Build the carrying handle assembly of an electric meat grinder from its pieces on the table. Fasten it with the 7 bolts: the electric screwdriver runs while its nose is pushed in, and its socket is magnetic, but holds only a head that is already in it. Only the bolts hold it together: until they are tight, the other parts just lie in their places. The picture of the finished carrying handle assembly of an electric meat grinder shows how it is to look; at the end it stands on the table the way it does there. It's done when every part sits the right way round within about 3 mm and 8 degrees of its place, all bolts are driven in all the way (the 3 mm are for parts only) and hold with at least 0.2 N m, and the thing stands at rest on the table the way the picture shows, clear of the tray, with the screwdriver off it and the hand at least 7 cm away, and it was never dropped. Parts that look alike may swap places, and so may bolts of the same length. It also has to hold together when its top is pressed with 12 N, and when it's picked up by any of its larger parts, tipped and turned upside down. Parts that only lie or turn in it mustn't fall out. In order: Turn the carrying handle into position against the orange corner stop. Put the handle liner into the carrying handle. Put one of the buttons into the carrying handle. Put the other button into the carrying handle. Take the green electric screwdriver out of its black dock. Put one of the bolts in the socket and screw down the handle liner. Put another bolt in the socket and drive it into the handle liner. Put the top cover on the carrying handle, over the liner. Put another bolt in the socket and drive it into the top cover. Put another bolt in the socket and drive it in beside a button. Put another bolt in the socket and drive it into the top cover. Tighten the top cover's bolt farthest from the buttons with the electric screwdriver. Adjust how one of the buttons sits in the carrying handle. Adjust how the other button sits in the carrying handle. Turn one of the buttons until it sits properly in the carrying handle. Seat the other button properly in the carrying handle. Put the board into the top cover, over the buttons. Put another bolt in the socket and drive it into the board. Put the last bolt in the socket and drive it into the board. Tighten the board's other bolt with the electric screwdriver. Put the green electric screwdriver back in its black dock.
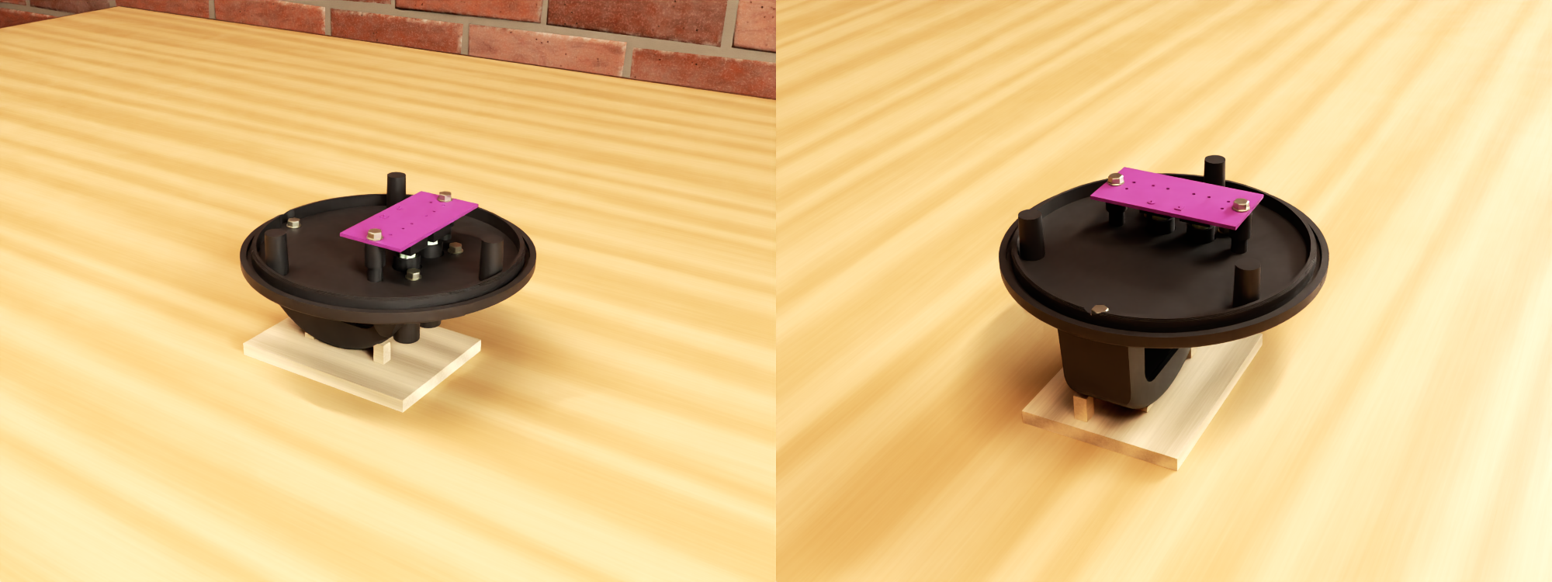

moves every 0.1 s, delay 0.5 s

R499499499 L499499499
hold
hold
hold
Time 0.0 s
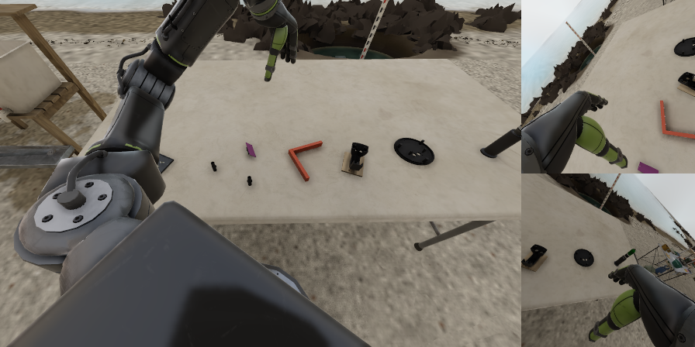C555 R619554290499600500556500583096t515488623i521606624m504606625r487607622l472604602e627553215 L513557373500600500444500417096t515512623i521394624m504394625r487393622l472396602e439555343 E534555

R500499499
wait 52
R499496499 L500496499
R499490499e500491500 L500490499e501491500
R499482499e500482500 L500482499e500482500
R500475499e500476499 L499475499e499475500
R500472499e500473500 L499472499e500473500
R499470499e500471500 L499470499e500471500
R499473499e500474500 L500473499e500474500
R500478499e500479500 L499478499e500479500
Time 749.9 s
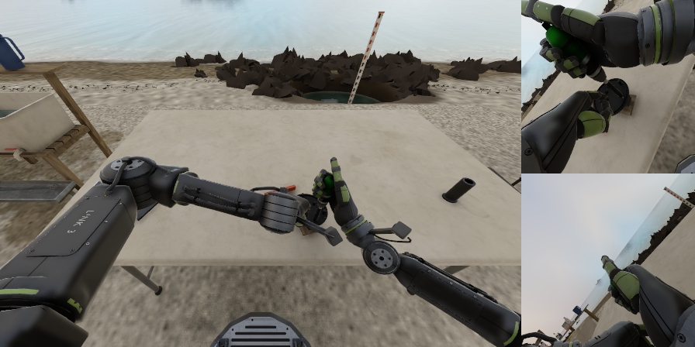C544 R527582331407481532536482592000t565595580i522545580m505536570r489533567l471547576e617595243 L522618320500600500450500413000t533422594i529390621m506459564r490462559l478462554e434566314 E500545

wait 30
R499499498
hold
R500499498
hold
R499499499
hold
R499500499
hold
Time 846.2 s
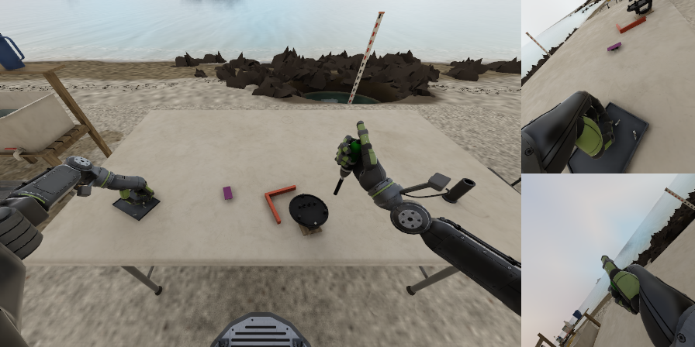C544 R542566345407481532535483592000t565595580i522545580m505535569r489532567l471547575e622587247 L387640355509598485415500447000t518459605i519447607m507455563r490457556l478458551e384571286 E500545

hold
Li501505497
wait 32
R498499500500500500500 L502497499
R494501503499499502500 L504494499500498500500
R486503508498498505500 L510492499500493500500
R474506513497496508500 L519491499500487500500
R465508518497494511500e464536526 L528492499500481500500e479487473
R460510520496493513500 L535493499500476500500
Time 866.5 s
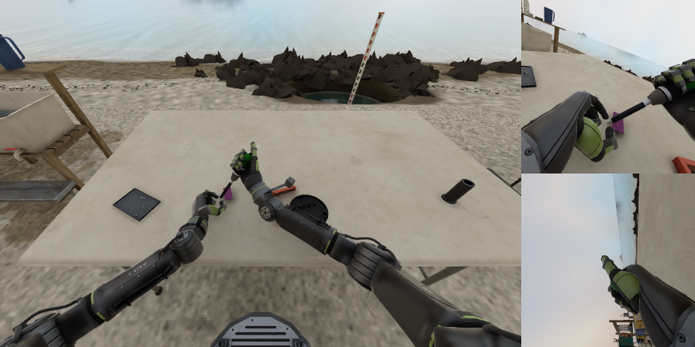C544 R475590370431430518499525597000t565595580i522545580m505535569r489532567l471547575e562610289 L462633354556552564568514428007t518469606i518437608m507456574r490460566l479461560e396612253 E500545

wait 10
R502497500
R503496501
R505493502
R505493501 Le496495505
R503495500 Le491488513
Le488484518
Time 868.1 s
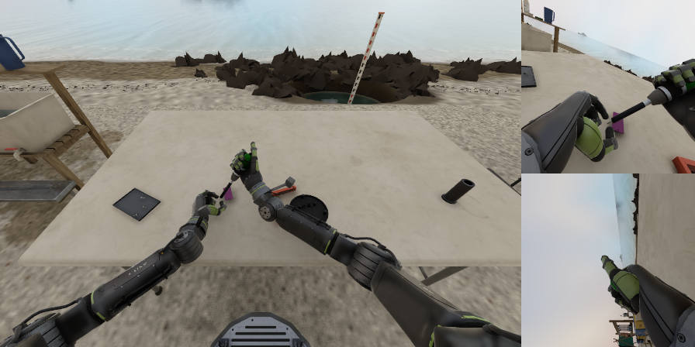C544 R475590370431430518499525597000t565595580i522545580m505535569r489532567l471547575e562610289 L462633354556552564568514428007t518469606i518437608m507456574r490460566l479461560e396612253 E500545

Le487482520
Le489481520
Le491480520
R501498499 Le492481520
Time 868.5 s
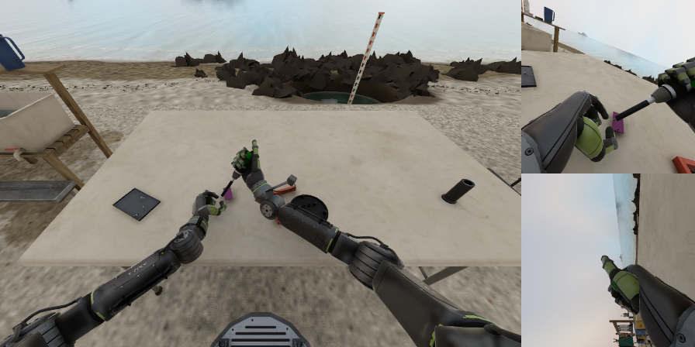C544 R477588371431430518499525597000t565595580i522545580m505535569r489532567l471547575e564609289 L462633354556552564568514429007t518469606i518437608m507456574r490460566l479461560e394610256 E500545

Re501498503 Le494481519
Le495481519
R502495500 L501498500e497483517
R505490502 L501497500
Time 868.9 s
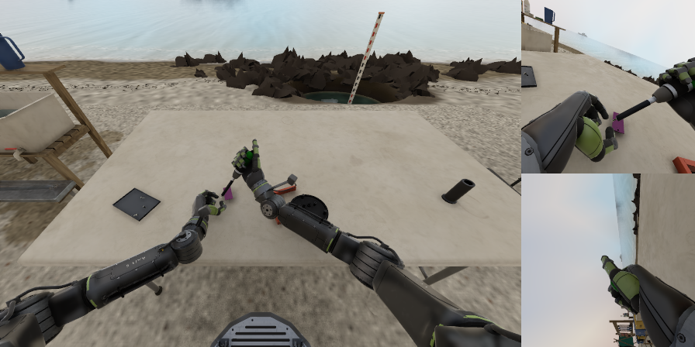C544 R477588371431430518499525597000t565595580i522545580m505535569r489532567l471547575e564609289 L462633354556552564569514429007t518469606i518437608m507456574r490460566l479461560e390602264 E500545

R509482505 L502493498
R511476505 L508488495498501502500
R512476502501499498500 L516484493497502503500
R515479497503498496500 L528485489495502504500e513501517
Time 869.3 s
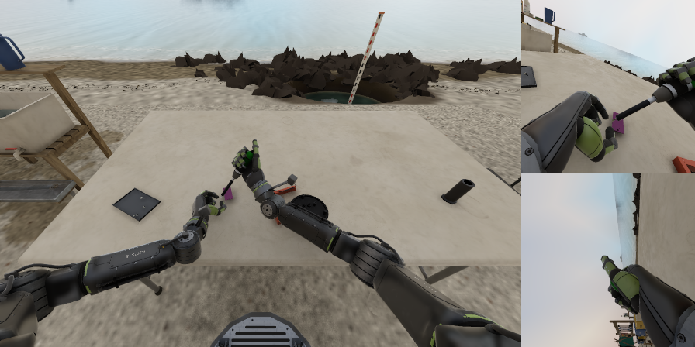C544 R477588371431429518499525597000t565595580i522545580m505535569r489532567l471547575e564608289 L462633354556552564569514429007t518469606i518437608m507456574r490460566l479461560e387594272 E500545

R519484491504496493500 L538489486492502506500
R524489484506494491500 L544491484491503508500
R527493480508493489500 L545493483491503508500e534509526
R528495478509493487500 L544493481491503508500
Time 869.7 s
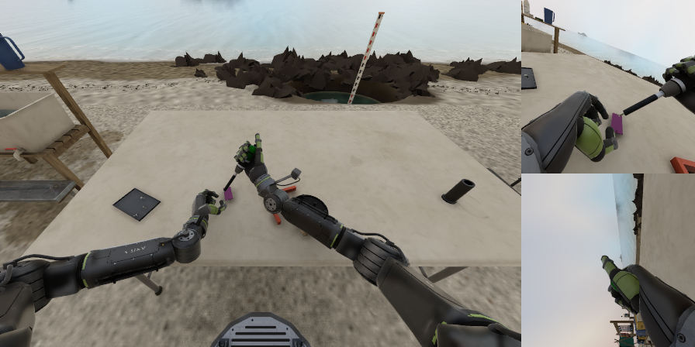C544 R480581373431430517499525597000t565595580i522545580m505535569r489532567l471547575e568607290 L464630353556554563568514428007t518469606i518437608m507456574r490460566l479461560e388593274 E500545

R528495477509493487500 L544493481491503508500
R528496477510492488500 L544493481491503508500e546506525
R527495476510491488500 L543492482491503508500
R527496476510492487500 L543492482491503508500
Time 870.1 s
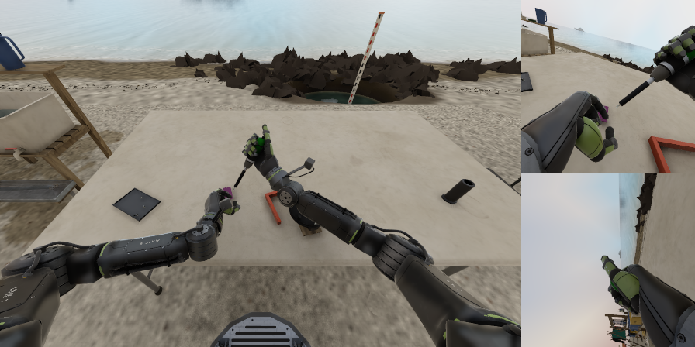C544 R489576368423437508495518598000t565595580i522545580m505535569r489532567l471547575e584600290 L480626346553565554564512424007t518469606i518437608m507456574r490460566l479461560e399596284 E500545

R526497476511492488500 L544492482491503508500e554499517
R526496476512491488500 L544491483491503508500
R524495477511492489500 L543492483491503509500
R521497480510493490500 L543494483492503509500e555489507
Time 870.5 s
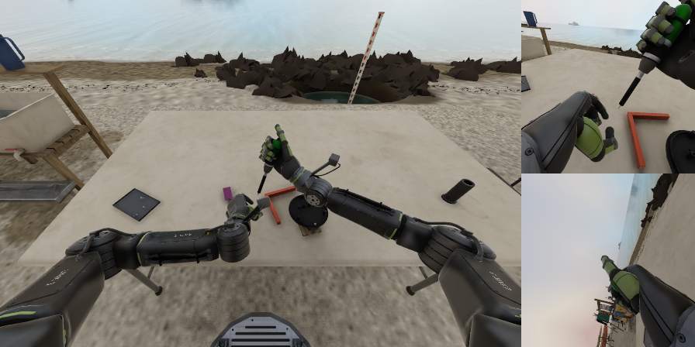C545 R502577356413452491487507599000t565595580i522545580m505535569r489532567l471547575e604588287 L500626336546578542559508420007t518469606i518437608m507456574r490460566l479461560e421601292 E500545

R516500483508494492500 L543495483492503508500e552477511
R511503488506495494500 L542496483492502508500e550467512
R505507493504497496500 L538498483493502508500e546466509
R502507497 L528500487495502506500e534474504
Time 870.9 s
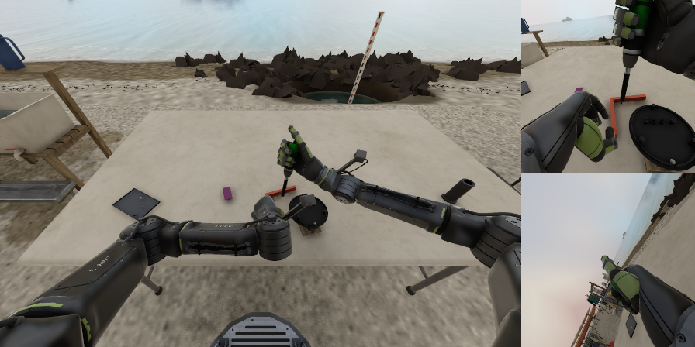C544 R511574348407471476476495597000t565595580i522545580m505535569r489532567l471547575e612572283 L517621330538588529555504416007t518469606i518437608m507456574r490460566l479461560e442598300 E500545

R499506498 L517504492497502503500e520484501
R498503498 L507505496
R498502499 L501505499
R499501499 L499503500500500500500
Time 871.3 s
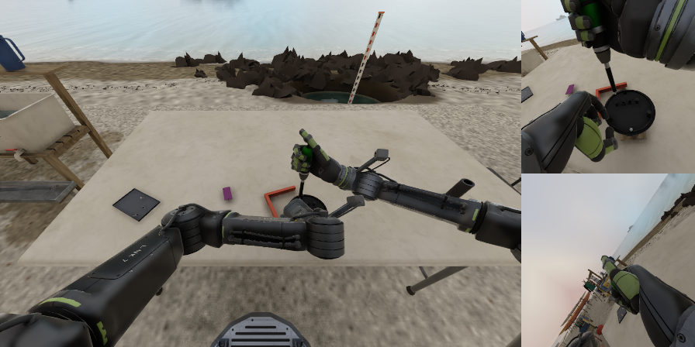C544 R517576341407483467468488594000t565595580i522545580m505535569r489532567l471547575e615567281 L535620323526595517551501414007t518469606i518437608m507456574r490460566l479461560e463586304 E500545

hold
hold
hold
hold
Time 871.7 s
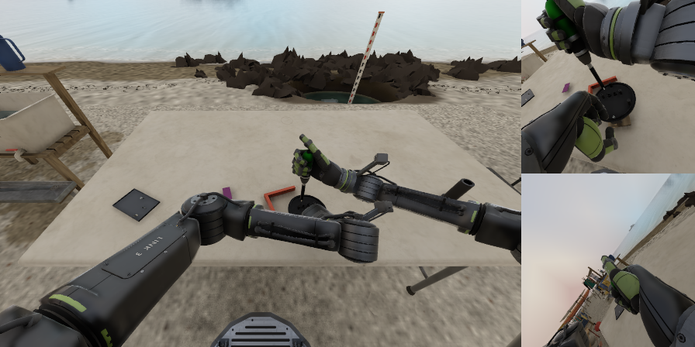C545 R520581339408484466467487594000t565595580i522545580m505535569r489532567l471547575e617570280 L543624318522597513550500413007t518469606i518437608m507456574r490460566l479461560e470585302 E500545

Lt500499500i500499501
R499498499 Lt504493501i499491507m499501499
Lt509478498i502476514m499502496r500501498l500501499
Lt513463492i507467513m499502495r500500498l500501498
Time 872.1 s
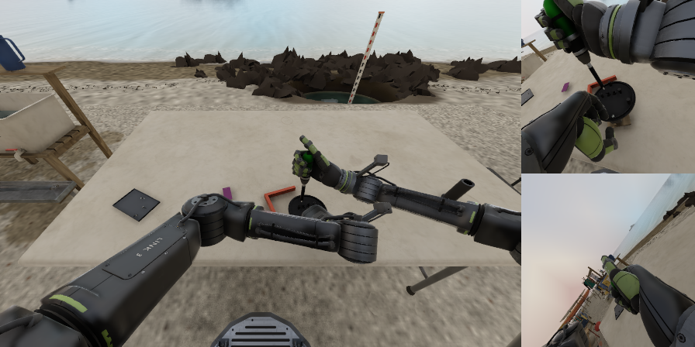C545 R520581339408484466467487594000t565595580i522545580m505535569r489532567l471547575e617570280 L544625319522597513550500413007t518469606i518437608m507456574r490460566l479461560e471585302 E500545

Lt512464489i511466506m500502492r500501496l499501498
Lt506475489i508477499l499501496
Lt503487493i505489498m500501496r500501497
Lt501495499i502496499
Lt500497499r500500498
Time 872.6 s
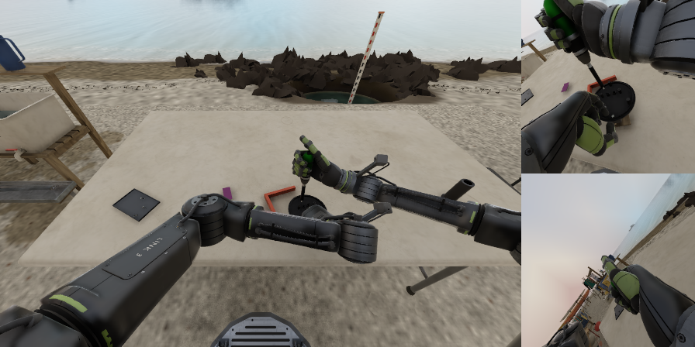C545 R520581339408484466467487594000t565595580i522545580m505535569r489532567l471547575e617570280 L544625319522597513550500413000t526449606i520414622m506458570r490461564l479461559e471585302 E500545

hold
Lt500499498r500501498
hold
hold
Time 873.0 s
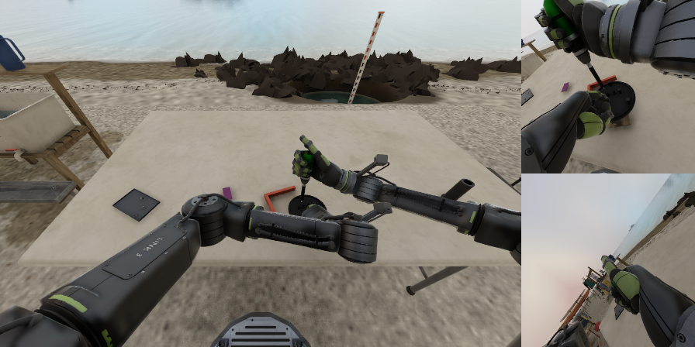C545 R520581339408484466467487594000t565595580i522545580m505535569r489532567l471547575e617570280 L544625319522597513550500413000t533423596i528391622m506459564r490461561l478462555e471585302 E500545

hold
hold
hold
hold
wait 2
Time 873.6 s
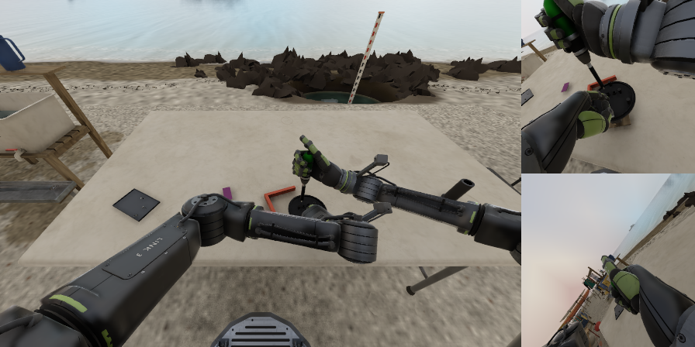C545 R520581339408484466467487594000t565595580i522545580m505535569r489532567l471547575e617570280 L544625319522597513550500413000t533422594i529390622m506459564r490462559l478462555e471585302 E500545

hold
hold
hold
hold
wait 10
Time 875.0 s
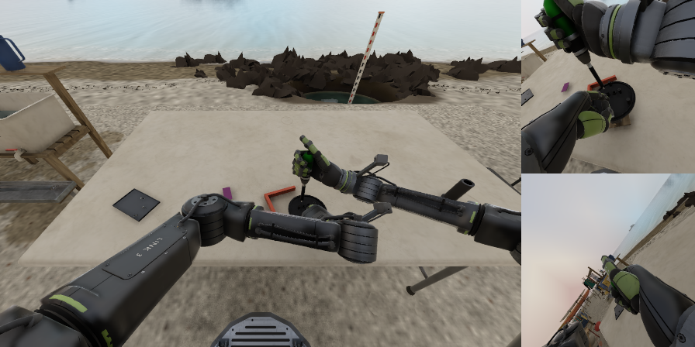C545 R520581339408484466467487594000t565595580i522545580m505535569r489532567l471547575e617570280 L544625319522597513550500413000t533422594i529390622m506459564r490462559l478462555e471585302 E500545

hold
hold
hold
hold
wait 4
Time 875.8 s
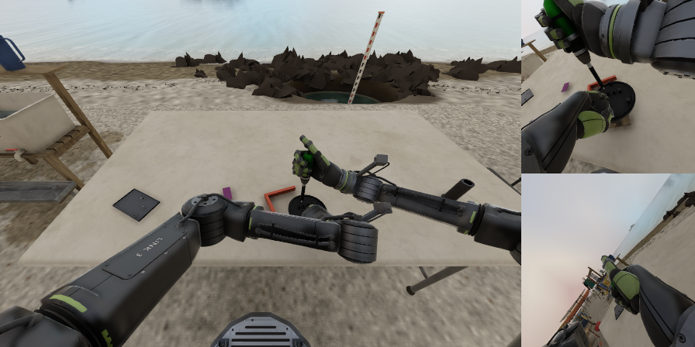C545 R520581339408484466467487594000t565595580i522545580m505535569r489532567l471547575e617570280 L544625319522597513550500413000t533422594i529390622m506459564r490462559l478462555e471585302 E500545

hold
hold
hold
hold
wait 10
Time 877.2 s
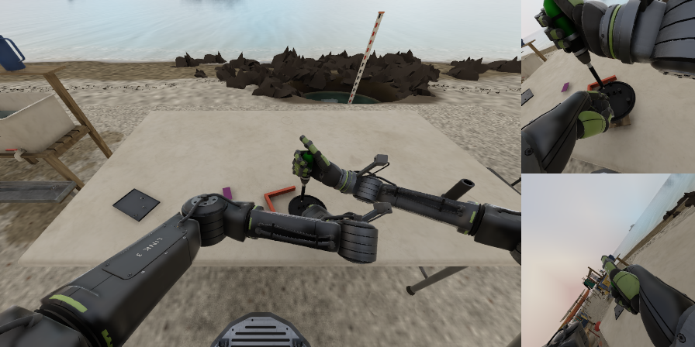C545 R520581339408484466467487594000t565595580i522545580m505535569r489532567l471547575e617570280 L544625319522597513550500413000t533422594i529390622m506459564r490462559l478462555e471585302 E500545

hold
hold
hold
hold
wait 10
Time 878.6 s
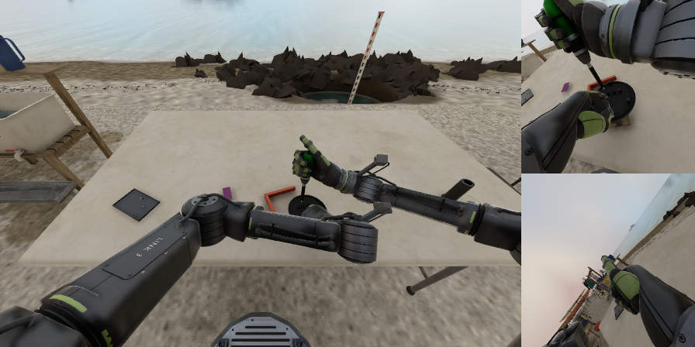C545 R520581339408484466467487594000t565595580i522545580m505535569r489532567l471547575e617570280 L544625319522597513550500413000t533422594i529390622m506459564r490462559l478462555e471585302 E500545

hold
hold
hold
hold
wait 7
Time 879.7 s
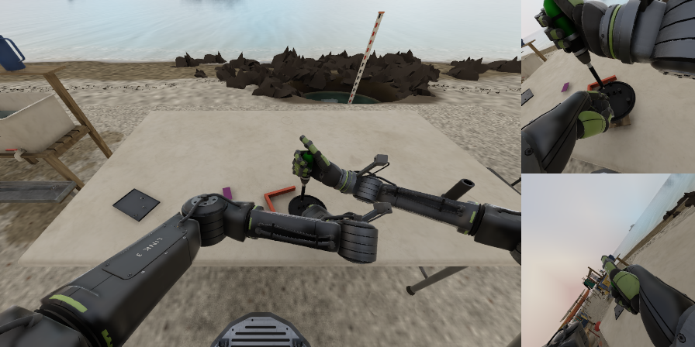C545 R520581339408484466467487594000t565595580i522545580m505535569r489532567l471547575e617570280 L544625319522597513550500413000t533422594i529390622m506459564r490462559l478462555e471585302 E500545

hold
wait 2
R499500499
R498503498501500499500
R497506498
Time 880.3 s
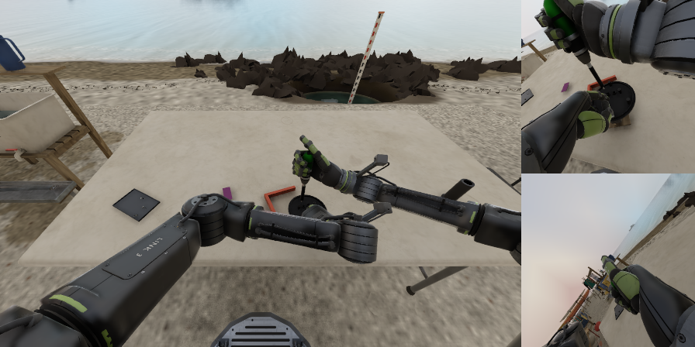C545 R520581339408484466467487594000t565595580i522545580m505535569r489532567l471547575e617570280 L544625319522597513550500413000t533422594i529390622m506459564r490462559l478462555e471585302 E500545

R498506498
R498505499
R498504499
hold
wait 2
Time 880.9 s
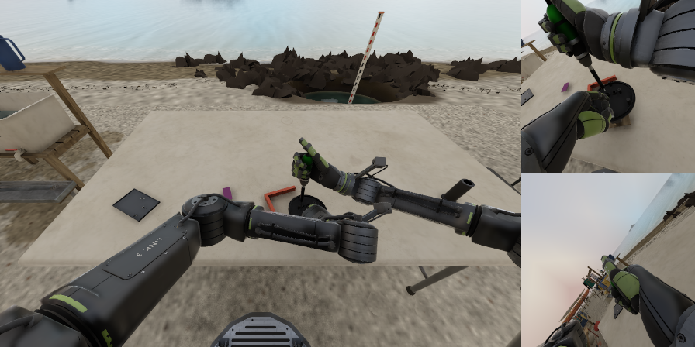C545 R520584339407484465467487594000t565595580i522545580m505535569r489532567l471547575e617571280 L544625319522597513550500413000t533422594i529390622m506459564r490462559l478462555e471585302 E500545

hold
hold
R499499499
hold
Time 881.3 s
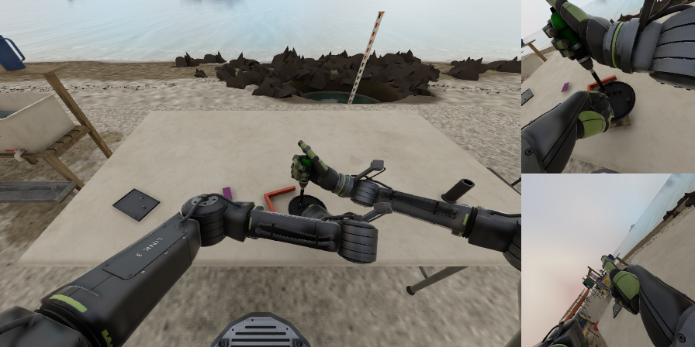C545 R519585339407484465467487594000t565595580i522545580m505535569r489532567l471547575e617572280 L544625319522597513550500413000t533422594i529390622m506459564r490462559l478462555e471585302 E500545

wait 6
R499499499
R499500499
hold
R499500499
hold
R499500499
R499500498
R499500498
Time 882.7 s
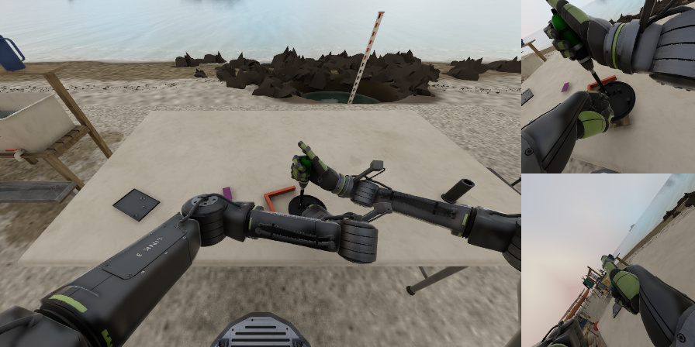C545 R519586339407484465467487594000t565595580i522545580m505535569r489532567l471547575e616572280 L544625319522597513550500413000t533422594i529390622m506459564r490462559l478462555e471585302 E500545

hold
R499499499
hold
R499500499
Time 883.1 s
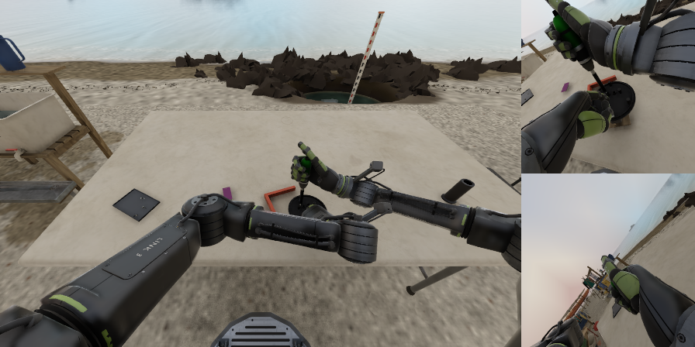C545 R519586339407484465467487594000t565595580i522545580m505535569r489532567l471547575e616573280 L544625319522597513550500413000t533422594i529390622m506459564r490462559l478462555e471585302 E500545

hold
R499500499
R499500499
R499500499
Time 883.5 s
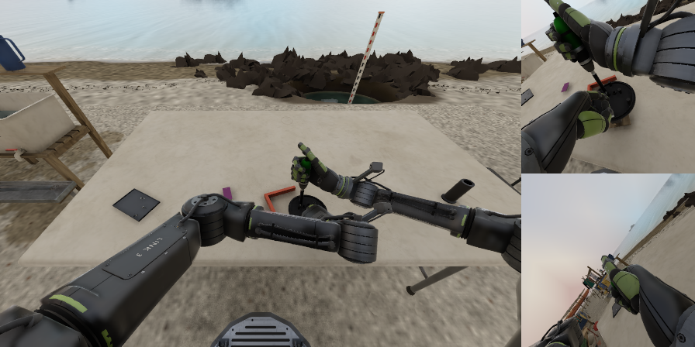C545 R519587339407484465467487594000t565595580i522545580m505535569r489532567l471547575e616573280 L544625319522597513550500413000t533422594i529390622m506459564r490462559l478462555e471585302 E500545

R498500499
R498500499
R499500499
hold
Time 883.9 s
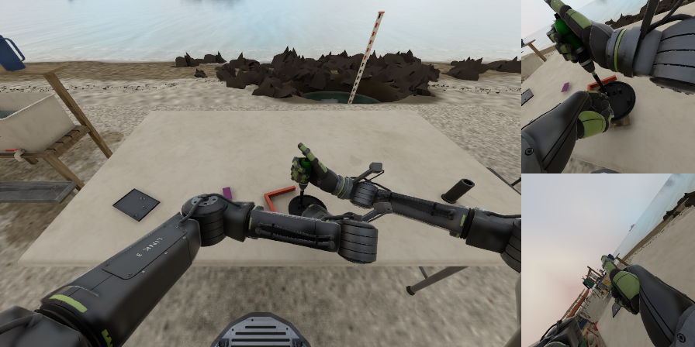C545 R520587339407484465467487594000t565595580i522545580m505535569r489532567l471547575e616573280 L544625319522597513550500413000t533422594i529390622m506459564r490462559l478462555e471585302 E500545

R499500498
R499498499
hold
hold
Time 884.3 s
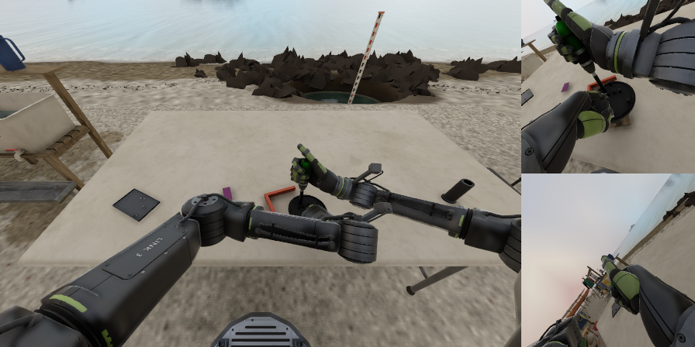C545 R519588339407484465467487594000t565595580i522545580m505535569r489532567l471547575e616573280 L544625319522597513550500413000t533422594i529390622m506459564r490462559l478462555e471585302 E500545

hold
hold
hold
hold
R499497498
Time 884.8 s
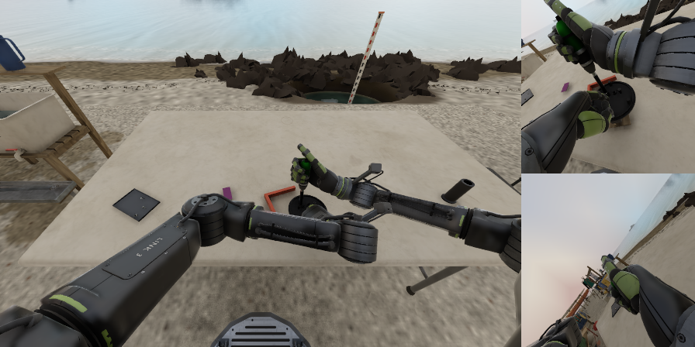C545 R519588339407484465467487594000t565595580i522545580m505535569r489532567l471547575e616573280 L544625319522597513550500413000t533422594i529390622m506459564r490462559l478462555e471585302 E500545

R499496498
hold
hold
hold
hold
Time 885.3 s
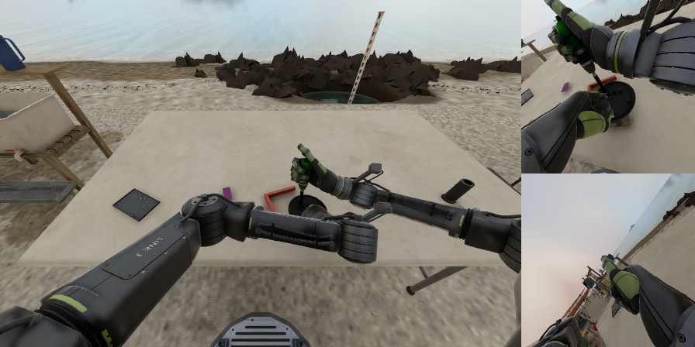C545 R519588339407484465467487594000t565595580i522545580m505535569r489532567l471547575e616573280 L544625319522597513550500413000t533422594i529390622m506459564r490462559l478462555e471585302 E500545

hold
hold
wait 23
R499499500
hold
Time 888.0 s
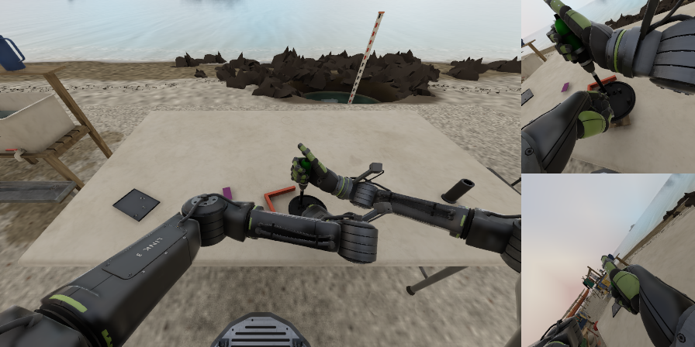C545 R519587339407484465467487594000t565595580i522545580m505535569r489532567l471547575e616573280 L544625319522597513550500413000t533422594i529390622m506459564r490462559l478462555e471585302 E500545

R500499500
hold
R500499499
R499500499
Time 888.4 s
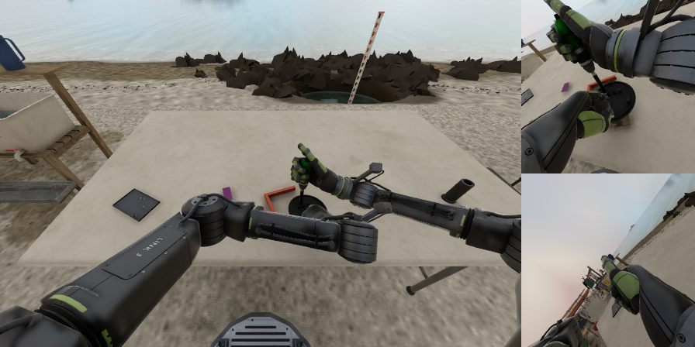C545 R519587339407484465467487594000t565595580i522545580m505535569r489532567l471547575e616573280 L544625319522597513550500413000t533422594i529390622m506459564r490462559l478462555e471585302 E500545

hold
R499500499
R499501499
hold
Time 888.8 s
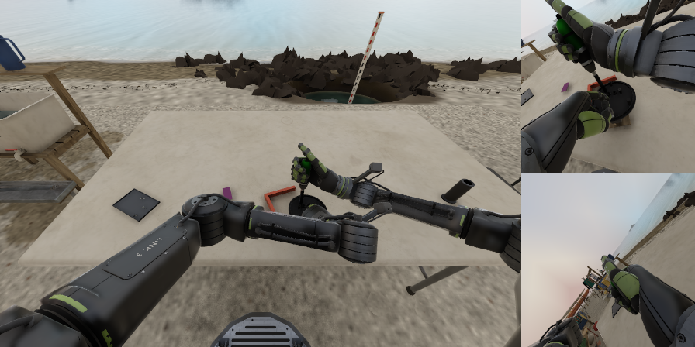C545 R520587339408484465467487594000t565595580i522545580m505535569r489532567l471547575e616573280 L544625319522597513550500413000t533422594i529390622m506459564r490462559l478462555e471585302 E500545

hold
hold
hold
hold
